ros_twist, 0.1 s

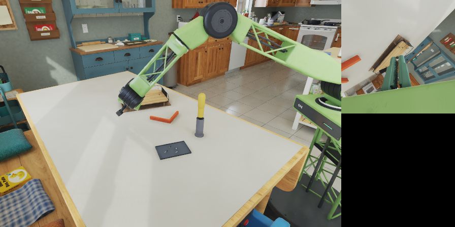R 1095 -152 116, 22 -81 -54, 88 -7 47, 6. Base. Camera 902 886 600, -3 -88 -47, -100 4 -1

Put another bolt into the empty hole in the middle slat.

twist: {linear: {x: 0.123, y: -0.105, z: 0.000}, angular: {x: 0.22, y: -0.32, z: -0.56}}
gripper: {position: 0.000}
cmd_vel: {linear: {x: 0.000, y: 0.000}, angular: {z: 0.00}}
